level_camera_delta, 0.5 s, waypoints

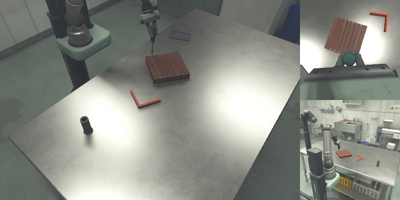R 27 722 1153, 27 87 -42, -81 -3 -59, 28. Base. Camera 933, 0 75 66, 100 0 0

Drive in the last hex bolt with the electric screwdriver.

R495499498502501498472 B500501500
